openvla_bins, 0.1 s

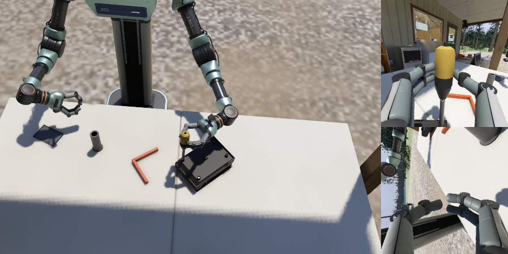R -499 -95 1617, 81 18 57, -46 79 41, 6, tips 0 -12 130, 12 11 130, -12 10 131. L -18 50 1421, -78 42 -46, -61 -67 42, 30, tips 0 23 144, 12 -24 146, -12 -24 146. Base. Camera 2164, 7 -58 -81

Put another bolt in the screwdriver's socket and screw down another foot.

128 128 128 128 128 128 12 128 128 128 128 128 128 128 128 128 128 128 128 128 128 128 31 128 128 128 128 128 128 128 128 128 128 128 128
